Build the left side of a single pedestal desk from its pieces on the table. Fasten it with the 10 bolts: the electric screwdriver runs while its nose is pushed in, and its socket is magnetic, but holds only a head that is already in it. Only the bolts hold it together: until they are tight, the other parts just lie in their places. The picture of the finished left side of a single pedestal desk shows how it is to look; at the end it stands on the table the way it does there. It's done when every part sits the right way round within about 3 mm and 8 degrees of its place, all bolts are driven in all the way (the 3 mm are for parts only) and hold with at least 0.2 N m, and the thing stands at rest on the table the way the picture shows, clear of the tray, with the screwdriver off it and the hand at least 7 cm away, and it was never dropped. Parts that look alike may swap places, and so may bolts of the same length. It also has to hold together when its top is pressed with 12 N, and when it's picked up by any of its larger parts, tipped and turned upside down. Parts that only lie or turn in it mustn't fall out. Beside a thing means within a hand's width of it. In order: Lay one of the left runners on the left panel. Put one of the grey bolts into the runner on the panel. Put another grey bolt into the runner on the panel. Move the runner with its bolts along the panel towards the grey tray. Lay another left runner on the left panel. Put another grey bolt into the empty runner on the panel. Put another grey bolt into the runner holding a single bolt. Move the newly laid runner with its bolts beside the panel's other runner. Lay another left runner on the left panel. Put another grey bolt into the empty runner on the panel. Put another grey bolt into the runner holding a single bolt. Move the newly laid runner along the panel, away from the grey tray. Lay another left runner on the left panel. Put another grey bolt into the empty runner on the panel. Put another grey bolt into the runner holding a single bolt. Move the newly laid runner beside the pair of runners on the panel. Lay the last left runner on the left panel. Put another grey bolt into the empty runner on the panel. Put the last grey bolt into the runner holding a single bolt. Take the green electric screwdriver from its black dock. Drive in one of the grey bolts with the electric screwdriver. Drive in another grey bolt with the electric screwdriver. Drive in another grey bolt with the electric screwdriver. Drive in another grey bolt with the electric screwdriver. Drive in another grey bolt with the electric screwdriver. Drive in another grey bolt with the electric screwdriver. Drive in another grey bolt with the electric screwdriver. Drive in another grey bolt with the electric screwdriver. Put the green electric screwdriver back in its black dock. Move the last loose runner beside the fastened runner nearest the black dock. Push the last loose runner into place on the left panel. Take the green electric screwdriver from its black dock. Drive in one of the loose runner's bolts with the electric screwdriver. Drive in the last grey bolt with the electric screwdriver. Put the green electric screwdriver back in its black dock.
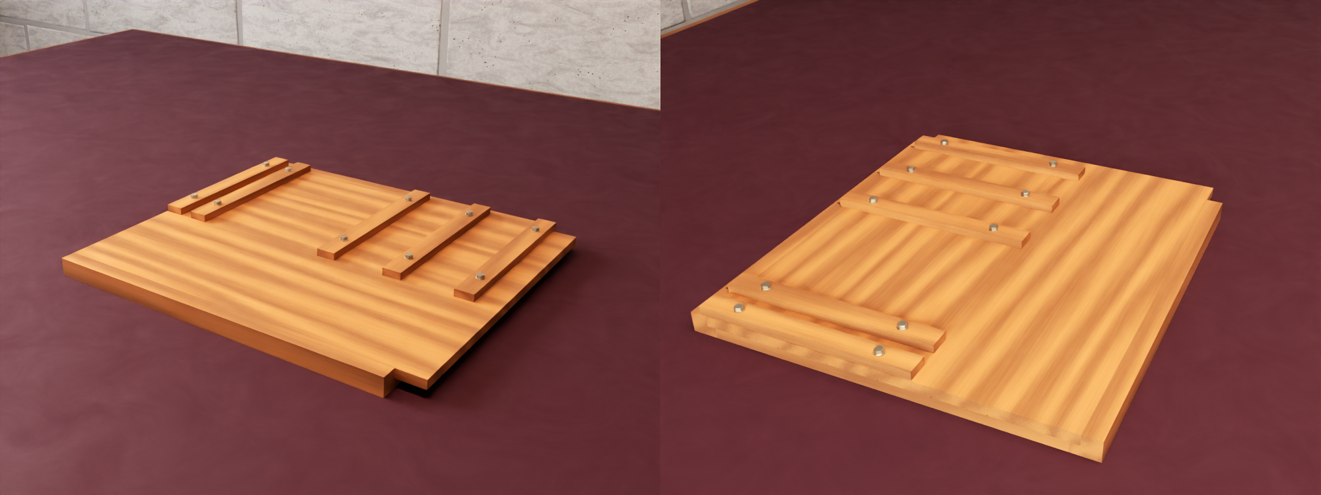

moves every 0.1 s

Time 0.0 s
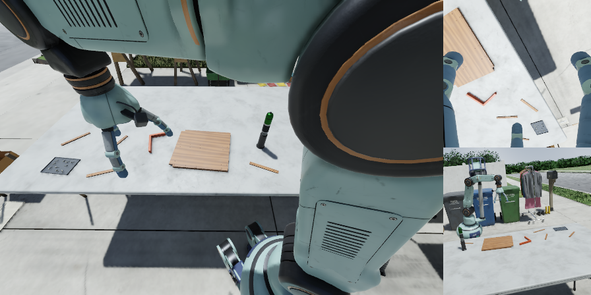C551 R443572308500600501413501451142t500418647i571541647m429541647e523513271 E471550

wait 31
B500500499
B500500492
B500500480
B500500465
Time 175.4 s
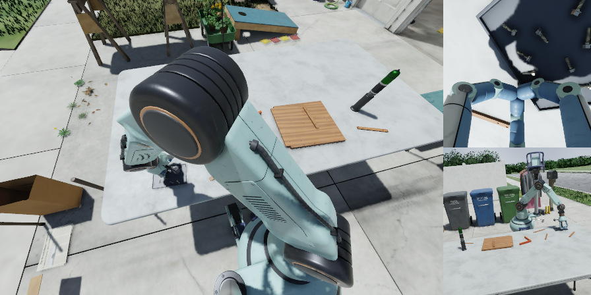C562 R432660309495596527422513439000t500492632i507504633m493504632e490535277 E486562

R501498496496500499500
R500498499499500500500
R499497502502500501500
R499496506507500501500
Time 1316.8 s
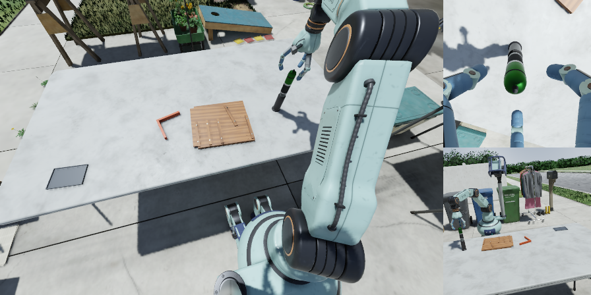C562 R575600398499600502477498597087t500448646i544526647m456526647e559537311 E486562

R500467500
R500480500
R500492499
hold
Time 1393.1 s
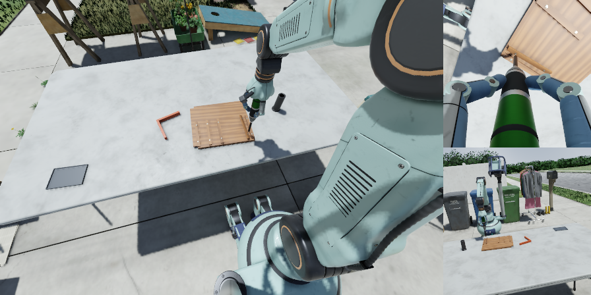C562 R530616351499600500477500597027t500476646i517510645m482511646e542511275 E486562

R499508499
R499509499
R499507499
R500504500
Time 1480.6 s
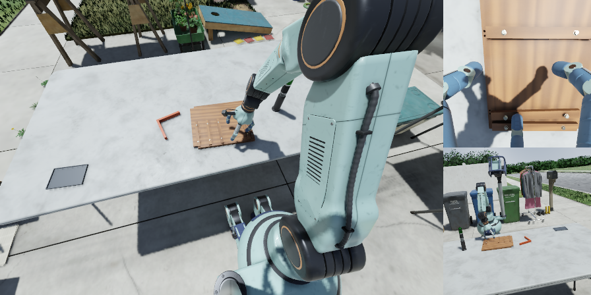C562 R515652352477597496533512594100t500442646i550529647m449530646e538525298 E486562

Rm495503500
R499501500m496502500
hold
hold
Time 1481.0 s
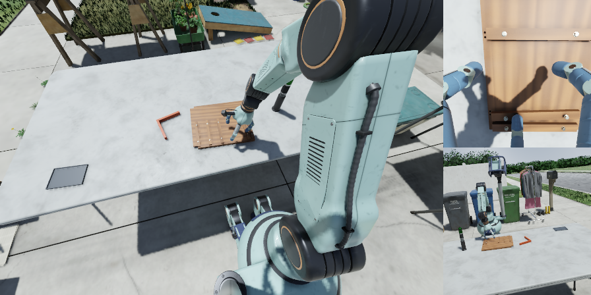C562 R514651352477597496533512594101t500442646i550529647m448530646e538525298 E486562

Rm498501500
hold
Rm498500501
Rm499500501
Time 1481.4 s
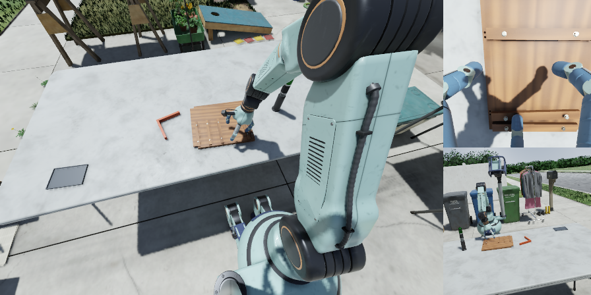C562 R514651352477597496533512594101t500443646i550529647m448530646e538525298 E486562

hold
hold
Rm499500500
Rm500499500
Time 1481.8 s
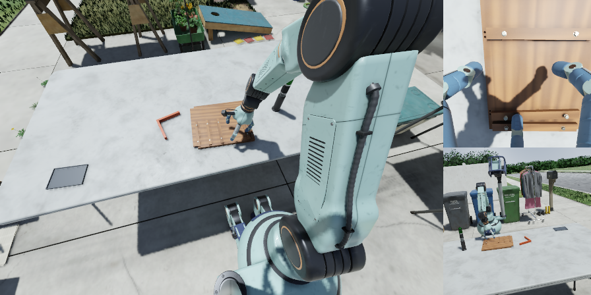C562 R514651352477597496533512594101t500443646i550529647m448530647e538525298 E486562

hold
hold
hold
Rm501499500
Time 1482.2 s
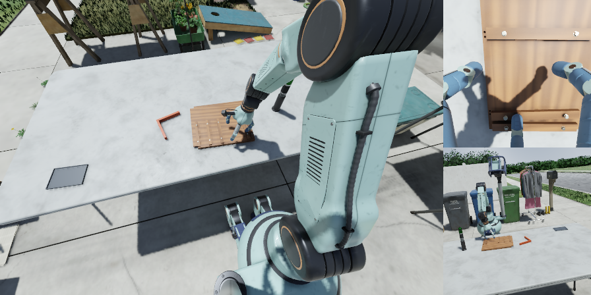C562 R514651352477597496533512594100t500443646i550529647m448530646e538525298 E486562

hold
hold
R499501500m500499501
Rm500499501
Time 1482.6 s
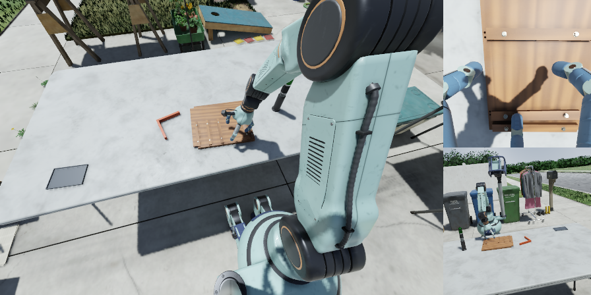C562 R514652352477597496533512594099t500442646i550529647m450529647e538525298 E486562

hold
hold
hold
hold
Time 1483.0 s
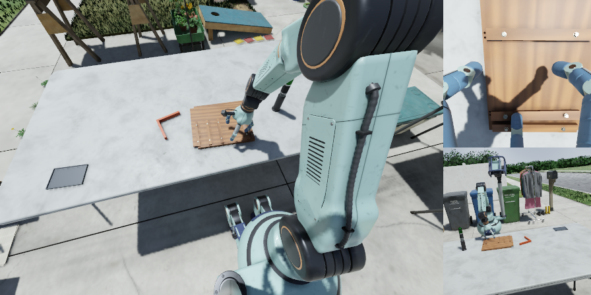C562 R514652352477597496533512594099t500442646i550529647m450528647e538525298 E486562

Rm499501500
hold
hold
hold
hold
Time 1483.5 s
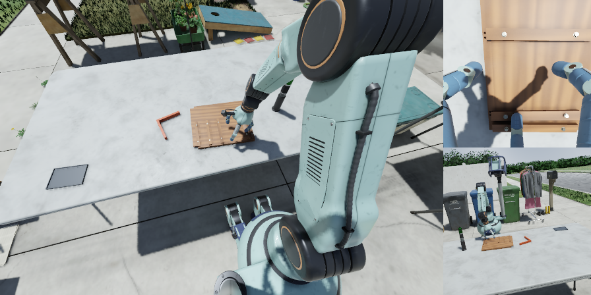C562 R514652352477597496533512594099t500442646i550529647m450528647e538525298 E486562

hold
Rm499501500
hold
hold
Rm498502499
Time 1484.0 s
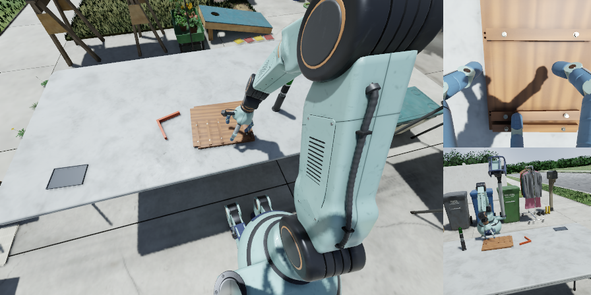C562 R514652352477597496533512594099t500442646i550529647m450528647e538525298 E486562

hold
hold
hold
hold
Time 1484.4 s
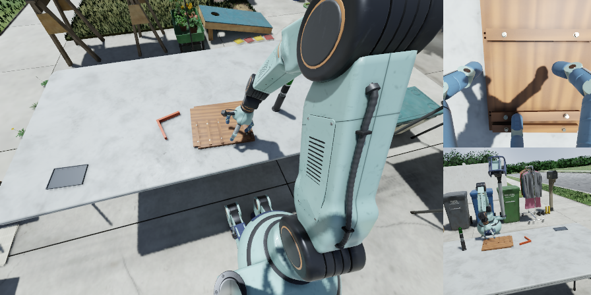C562 R514652352476597496533512594099t500442646i550529647m450529646e538525298 E486562

hold
Rm498502501
hold
hold
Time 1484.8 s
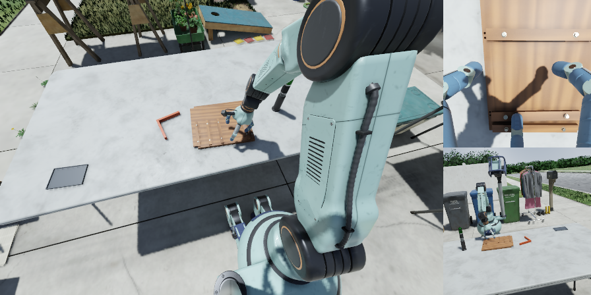C562 R514652352477597496533512594099t500442646i550529647m450529647e538525298 E486562

Rm498502500
hold
hold
hold
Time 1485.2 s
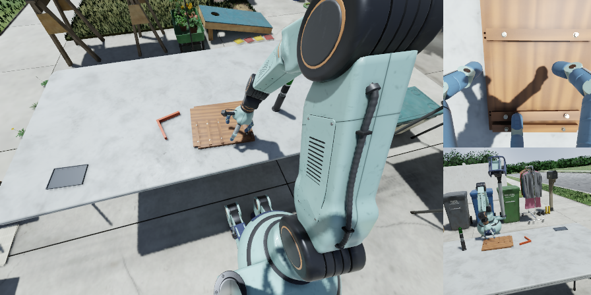C562 R514652352477597496533512594099t500442646i550529647m450529647e538525298 E486562

hold
hold
hold
R500500500
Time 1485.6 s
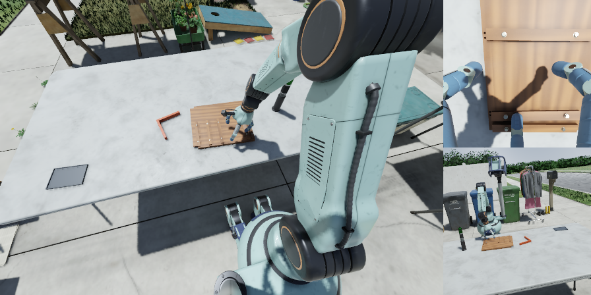C562 R514652352477597496533512594099t500442646i550529647m450529647e538525298 E486562

R501498500
R503497501
R506497501m500499500
R508498501m501499500
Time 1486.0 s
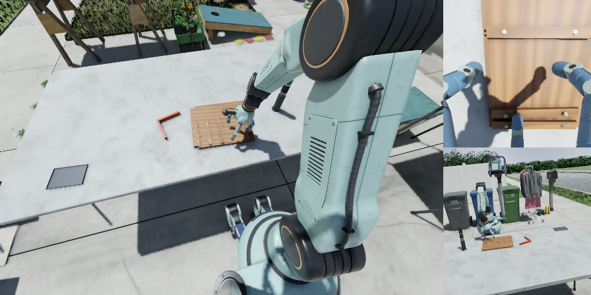C562 R515651352476597496533512594101t500442646i550529647m448530647e538525298 E486562

R509499501
R507500502
R504502501
R502503500
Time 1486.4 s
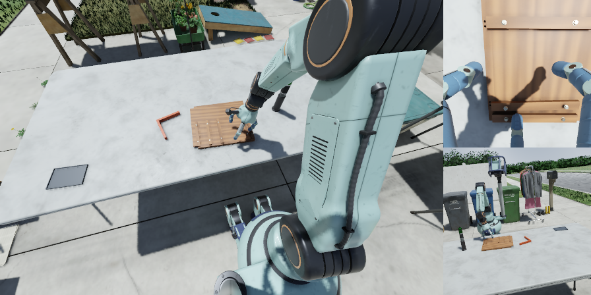C562 R518651352476597496533512594100t500443646i550529647m449530647e539525298 E486562

R500503500
hold
R499502500
hold
